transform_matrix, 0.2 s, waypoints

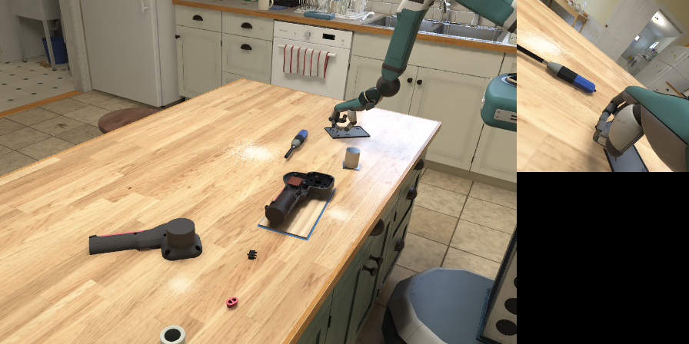R 585 10 42, 13 7 -99, 99 -11 12, 0, tips 18 40 106, 20 52 108, 7 44 63. Base. Camera 85 1429 653, 44 -76 -47, -85 -52 4
matrix: 0.105 0.987 0.125 0.585 0.991 -0.114 0.070 0.010 0.084 0.117 -0.990 0.042; gripper: 0.000; thumb: 0.018 0.040 0.106; index: 0.020 0.052 0.108; middle: 0.007 0.044 0.063
base: 0.000 0.000 0.000

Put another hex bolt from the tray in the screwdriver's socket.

matrix: 0.012 0.983 0.181 0.596 0.995 -0.030 0.098 0.061 0.102 0.179 -0.978 0.041; thumb: 0.019 0.043 0.105; index: 0.020 0.047 0.104; middle: 0.007 0.045 0.063
